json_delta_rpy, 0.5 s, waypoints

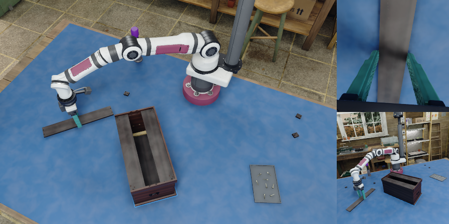R 378 -417 19, 0 0 -100, 68 73 0, 49. Camera 835 221 1068, -51 -24 -82, -42 91 0

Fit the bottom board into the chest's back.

{"arm": {"position": {"x": 2.9, "y": 24.4, "z": 84.3}, "rotation": {"roll": 0.4, "pitch": -0.3, "yaw": 8.1}, "grip": 0.48}}
